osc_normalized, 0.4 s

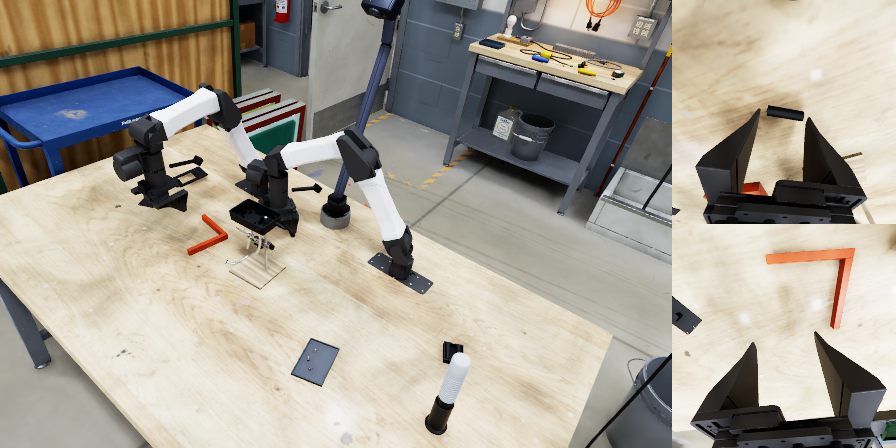R 398 -296 115, -4 1 -100, -2 100 1, 75. L 149 -60 31, 0 1 -100, 51 86 1, 59. Camera 1019 725 921, -65 -46 -60, -63 77 9

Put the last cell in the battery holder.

[0.000, 0.000, 0.000, 0.000, 0.000, 0.000, -1.00, -0.002, 0.006, -0.055, -0.011, 0.003, 0.003, -0.59]
